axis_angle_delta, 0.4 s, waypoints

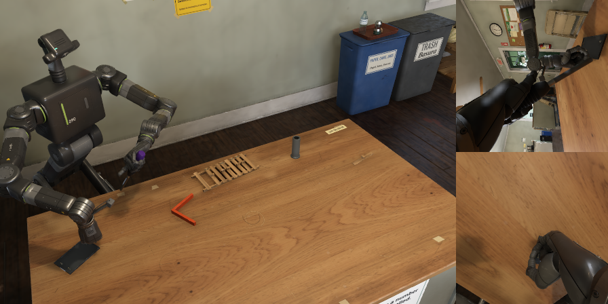R 460 -306 830, -76 31 -57, 54 -19 -82, 0, tips 18 40 107, 19 52 108, 7 45 63, -10 43 56, -22 42 51. L 581 -120 1025, 71 -44 -55, 28 89 -35, 0, tips 64 -97 79, 21 -29 72, 5 -27 62, -11 -25 57, -29 -45 74. Base. Camera 1587 -850 2001, -49 63 -59, 81 59 -5

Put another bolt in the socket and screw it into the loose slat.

right position: -0.1 1.5 0.6; rotation: 0.53 -0.26 0.81 18.4; thumb: 0.3 1.6 -0.9; index: 0.4 -1.7 -1.4; ring: 0.0 0.0 0.0; little: 0.1 0.0 0.1
left position: 0.0 0.0 0.1; rotation: 0.41 0.91 0.02 0.2; thumb: 0.0 0.0 0.1; index: 0.1 0.0 -0.4; middle: 0.0 -0.1 -0.1; ring: 0.0 -0.1 -0.3; little: 0.0 0.0 0.0
base: 0.0 0.0 0.0
